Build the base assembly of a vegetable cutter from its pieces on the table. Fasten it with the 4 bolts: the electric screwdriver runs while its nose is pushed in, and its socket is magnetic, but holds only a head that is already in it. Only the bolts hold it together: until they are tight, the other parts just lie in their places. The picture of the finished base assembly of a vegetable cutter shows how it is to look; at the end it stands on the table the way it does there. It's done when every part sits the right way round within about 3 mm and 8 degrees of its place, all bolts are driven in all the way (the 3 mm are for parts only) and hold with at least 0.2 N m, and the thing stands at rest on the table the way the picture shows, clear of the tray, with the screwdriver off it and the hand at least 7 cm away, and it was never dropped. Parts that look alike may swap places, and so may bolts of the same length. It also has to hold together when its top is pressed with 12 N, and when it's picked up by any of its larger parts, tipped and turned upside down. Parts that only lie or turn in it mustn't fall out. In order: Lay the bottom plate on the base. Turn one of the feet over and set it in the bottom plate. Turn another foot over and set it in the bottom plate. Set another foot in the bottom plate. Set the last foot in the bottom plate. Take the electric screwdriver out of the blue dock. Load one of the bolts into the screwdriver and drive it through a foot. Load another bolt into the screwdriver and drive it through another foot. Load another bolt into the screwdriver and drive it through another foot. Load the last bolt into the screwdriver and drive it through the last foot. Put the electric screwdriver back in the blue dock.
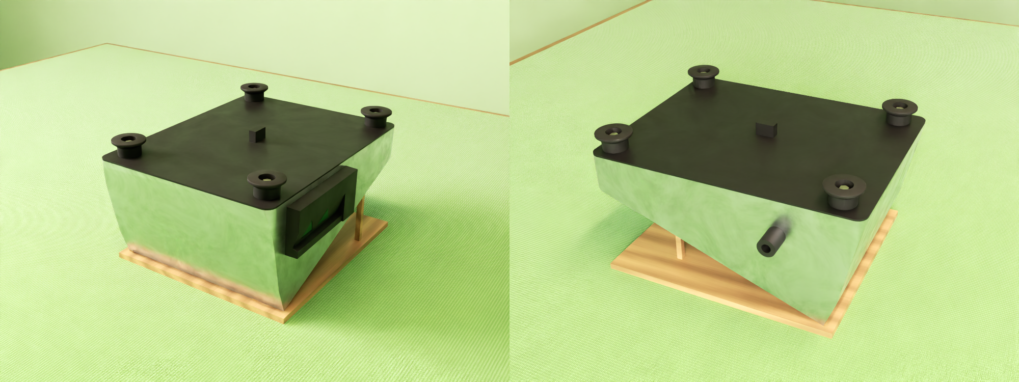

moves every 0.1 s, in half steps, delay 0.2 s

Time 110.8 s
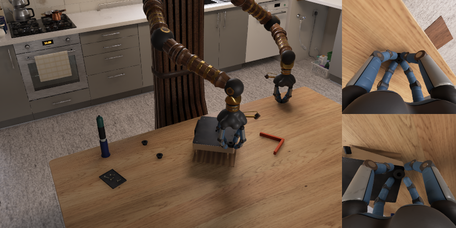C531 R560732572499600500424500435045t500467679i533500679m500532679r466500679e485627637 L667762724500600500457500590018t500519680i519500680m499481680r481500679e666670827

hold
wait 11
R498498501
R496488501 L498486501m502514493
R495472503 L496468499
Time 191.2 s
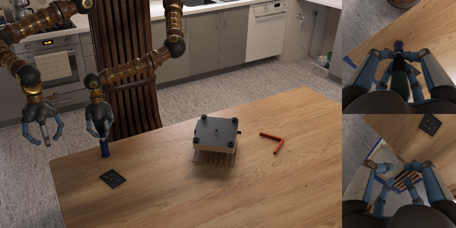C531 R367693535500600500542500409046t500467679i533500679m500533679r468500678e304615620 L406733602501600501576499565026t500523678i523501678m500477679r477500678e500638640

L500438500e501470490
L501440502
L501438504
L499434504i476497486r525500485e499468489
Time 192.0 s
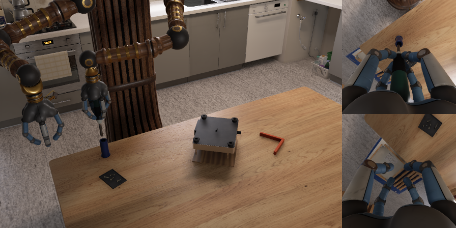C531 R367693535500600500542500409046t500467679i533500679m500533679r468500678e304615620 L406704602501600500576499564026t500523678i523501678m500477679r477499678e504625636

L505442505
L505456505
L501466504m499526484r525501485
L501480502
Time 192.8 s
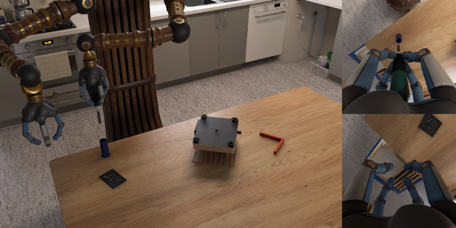C531 R366693535500600500542500409046t500467679i533500679m500533679r468500678e304615620 L406688602501600501576499564026t500523678i523500678m500477679r477500678e506617633

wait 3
R503500505 L503496503
R514508508 L515496500500494500500
R528516512e514508487 L530498498500488500500e520498501
R541526515 L543498495500482500500
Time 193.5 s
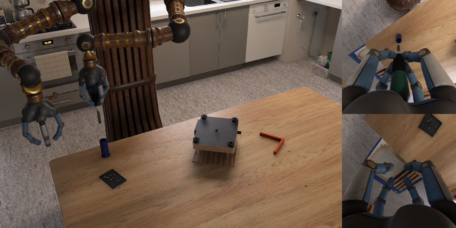C531 R367693535500600500542500409046t500467679i533500679m500533679r468500678e304616620 L406687602501600501576499564026t500523678i523500678m500477679r477500678e506617633

R551536520 L553496494500476500500
R559548526 L562496492500472500500
R566556530e529536483 L571494490500468500500
R571560529 L575492489500466500500
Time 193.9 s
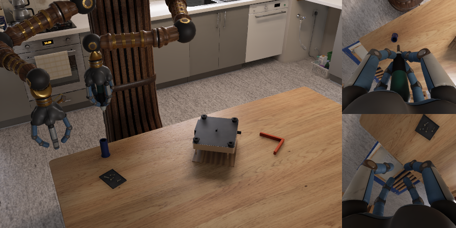C531 R375700538500600500542500409046t500467679i533500679m500533679r468500678e307619618 L415688601501600501567499574026t500523678i523500678m500477679r477500678e514617635

R569560527 L576492487500466500500e556500515
R573560530 L575492489500466500500
R575556531 L575492489500466500500
R573552528 L573494489500466500500
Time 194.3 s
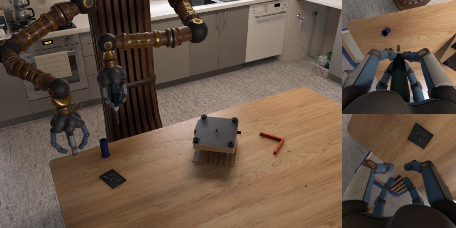C531 R390713544500600500542500409046t500467679i533500679m500533679r468500678e314627614 L431687598500600501546499589026t500523678i523500678m500477679r477500678e527619638

R570550525e546534477 L573492489501466498500e547500517
R569548527 L575492489501466498500
R564546530 L575494489500466500500m499527484
R557542526 L575494491500466500500
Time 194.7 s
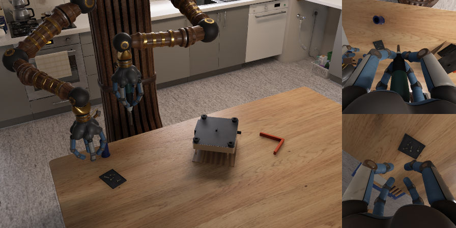C531 R406726550500600500542500409046t500467679i533500679m500533679r468500678e323636611 L448686595500600501521499598026t500523678i523500678m500477679r477500678e540620643

R547536519 L575494491498466499500e543500524
R533526515 L575494489498466499500
R520516512 L578494488501466498500r525499485
R509506506 L575496489501468498500
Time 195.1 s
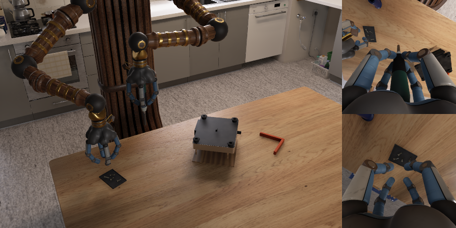C531 R418736555500600500542500409046t500467679i533500679m500533679r468500678e331643608 L464685592500600500494500600026t500523678i523500678m500477679r477500678e552621649

L569498490500470500500e535502524
L560498491500474500500
L549498495500480500500
R501498502 L534496499500486500500
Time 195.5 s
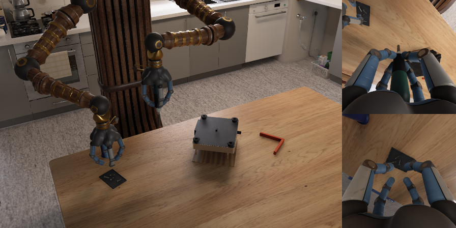C531 R421738556500600500542500409046t500467679i533500679m500533679r468500678e333645608 L481685589500600500470500595026t500523678i523500678m500477679r477500678e561623656

L523496500499490498500
L512496501
hold
L501496502500500500500
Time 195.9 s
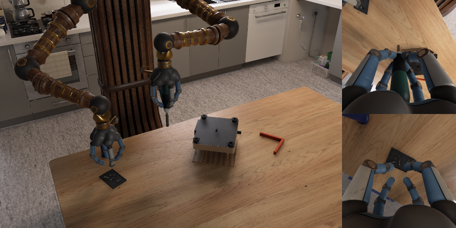C531 R421738556500600500542500409046t500467679i533500679m500533679r468500678e333645608 L489686588500600500458500591026t500523678i523500678m500477679r477500678e565623659

hold
hold
Ri501500500r499500501
Rt500489504i517500505m500511504r484500505
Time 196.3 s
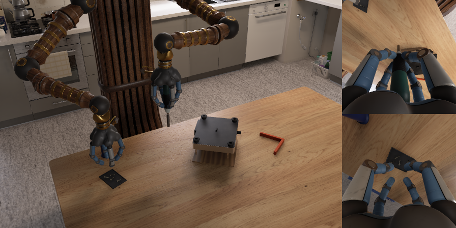C531 R421738556500600500542500409046t500467679i533500679m500533679r468500678e333645608 L490686587500600500458500591026t500523678i523500678m500477679r477500678e565623659

Rt500464507i551500507m500536507r449500507
Rt500444505i580500497m500558504r419500497
Rt500440498i587500480m500563497r412500481 Lm500527484
Rt500459494m500546493
Rt500477494r470500483
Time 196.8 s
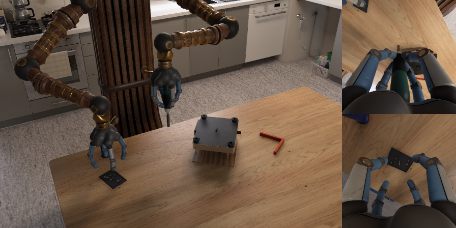C531 R421738556500600500542500409110t500434686i577500687m500564686r423500687e333645608 L490686587500600500458500591026t500523678i523500678m500477679r477500678e565623659

Rt500490496i516500489r488500491
Rt500495498i512500491r491500493 Lm499527484
Rr491500492
Rt500501500
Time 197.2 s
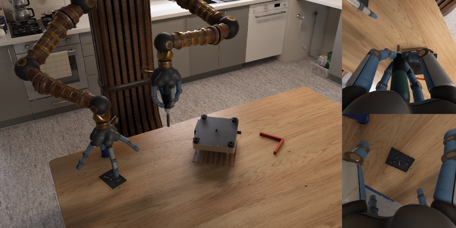C531 R421738556500600500542500409195t500392680i636500666m500608679r364500666e333645608 L490686587500600500458500591026t500523678i523500678m500477679r477500678e565623659

hold
hold
hold
hold
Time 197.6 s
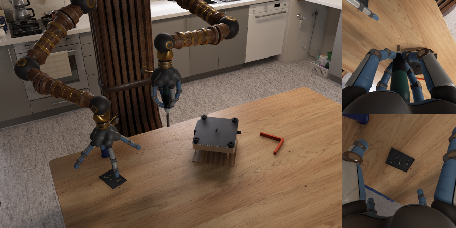C531 R421738556500600500542500409195t500389679i646500658m500609679r355500658e333645608 L490686587500600500458500591026t500523678i523500678m500477679r477500678e565623659

hold
hold
hold
hold
hold
hold
Li476496486
hold
hold
Lt500485492
hold
hold
hold
hold
hold
hold
hold
hold
hold
Lr526499485
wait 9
Rt500504500m500497500
R499496502500494500500t500510500m500491500e507490489
R499496502500488500500t500512500m500488500
R499498502500482500500t500510500m500489500
R499498502500474500500t500507500m500489500
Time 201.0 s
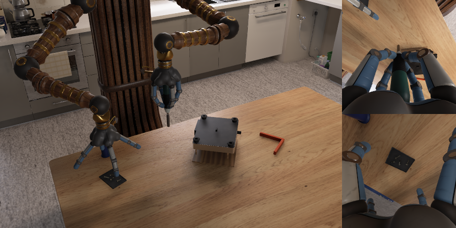C531 R421738556500600500545500411186t500397679i646500658m500603679r354500657e333644608 L490686587500600500458500591026t500523678i523500678m500477679r477500678e565623659

R495498503500470500500t500505500m500489500
R495498505500466500500t500505500m500489500
R495498505500464500500t500506500m500489500
R495498503500464500500t500507500m500489500e502480486
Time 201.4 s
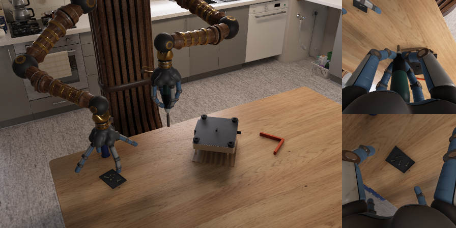C531 R420738556500600500560500420164t500407679i646500658m500591679r354500657e333642607 L490686587500600500458500591026t500523678i523500678m500477679r477500678e565623659

R496498501500466500500t500508500m500488500
R497498503500466500500t500508500m500488500
R497496503498464499500t500508500m500488500
R495496503498464499500t500508500m500488500
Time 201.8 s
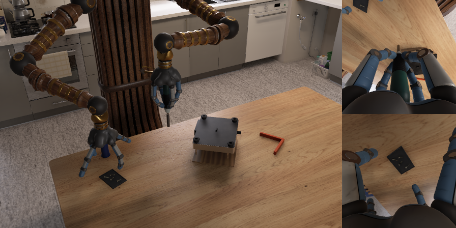C531 R419738556500600500580500440143t500415679i646500658m500577679r354500657e332638605 L490686587500600500458500591026t500523678i523500678m500477679r477500678e565623659

R493498504500464500500t500508500m500488500
R495498503500464500500t500508500m500488500e506482487
R497498503500466500500t500509500m500488500
R497498503499466502500t500511500m500488500
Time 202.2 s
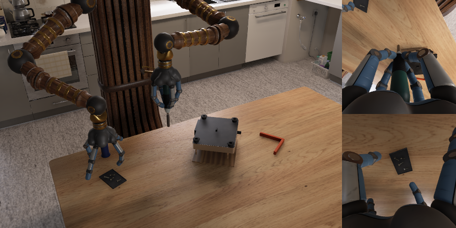C531 R418739556500600500595500468115t500426679i646500658m500561679r354500657e331635604 L490686587500600500458500591026t500523678i523500678m500477679r477500678e565623659

R495498505500464500500t500512500m500487497
R495496505500464500500t500512500m500487492
R495496505500466500500t500512500m500488489 Lr526498484
R495498505500466500500t500513500m500489487e507484489
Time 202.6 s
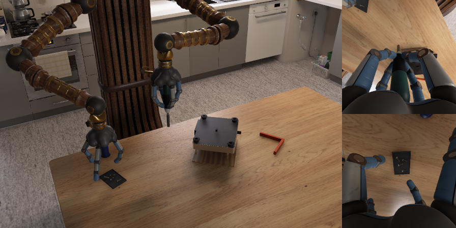C531 R417739556500600500600500495087t500439679i646500658m500546678r354500657e330631602 L490686587500600500458500591026t500523678i523500678m500477679r477500678e565623659

R495500503500464500500t500513495m500489491
R498500501500464500500t500513490m500489495 L501496504
R501502502500466500500t500511487m500490498
R501502502500466500500t500511488m500488499
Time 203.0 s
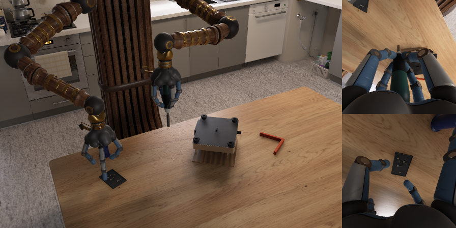C531 R416739556500600500597500523056t500456676i646500658m500532664r354500657e330627601 L490686587500600500458500591026t500523678i523500678m500477679r477499678e565623659

R499504504500464500500t500510493m500495500
R499504504500464500500t500508497m500495500
R501502502498464499500t500506500m500497500e512488487
R501502502498464499500t500504500m500497500
